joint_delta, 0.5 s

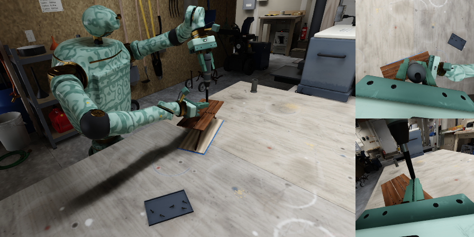R joints 87 37 -97 105 -14 -22 -77, 606 6 187, 63 76 -17, 77 -64 0, 2. L joints 116 13 -76 71 123 -107 54, 617 9 356, 31 -26 -91, -64 -77 0, 31. Torso joints 243. Base. Camera 782 -847 601, -30 82 -48, 95 31 -6

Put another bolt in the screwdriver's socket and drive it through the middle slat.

R498501504501496500501499 L495502498505496504501469
